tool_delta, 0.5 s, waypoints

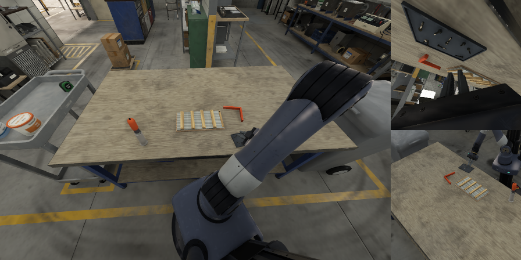R 265 618 440, -33 59 74, -60 47 -64, 12. Base. Camera 688, 0 80 61, 100 0 0

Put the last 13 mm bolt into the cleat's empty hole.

R526519468513511561501 B500500500
